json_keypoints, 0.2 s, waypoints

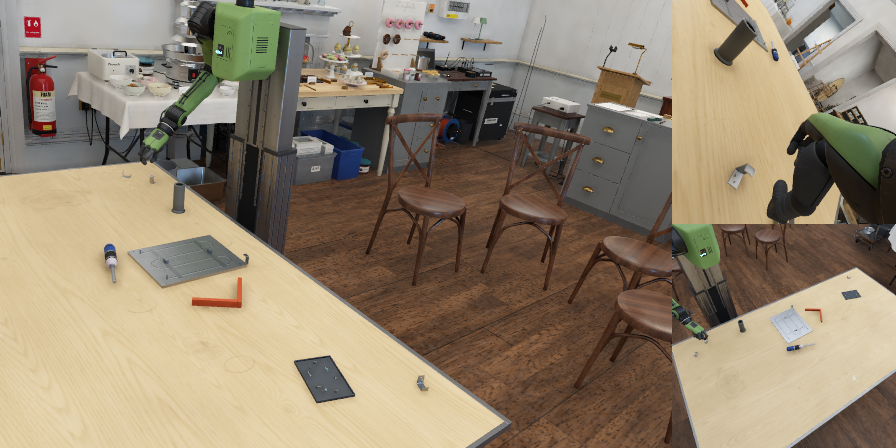R 223 -277 834, 26 -25 -93, 88 46 12, 25, tips 17 19 106, 16 74 107, 6 43 74, -10 41 66. Base. Camera 1578 1540 1657, -76 -51 -40, -60 78 15
{"arm": {"points": [191.8, -247.7, 946.4, 203.4, -287.5, 831.6, 242.6, -267.1, 837.2], "thumb": [16.6, 19.1, 106.3], "index": [16.4, 74.2, 107.5], "middle": [6.2, 43.2, 73.7], "ring": [-9.9, 40.5, 66.2]}, "base": [0.0, 0.0, 0.000]}

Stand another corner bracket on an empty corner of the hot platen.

{"arm": {"points": [189.8, -244.4, 936.8, 200.2, -283.4, 821.7, 239.7, -263.3, 827.1], "thumb": [16.5, 18.9, 106.4], "index": [16.8, 74.1, 107.1], "middle": [6.2, 43.2, 73.8], "ring": [-9.9, 40.5, 66.0]}, "base": [0.0, 0.0, 0.001]}
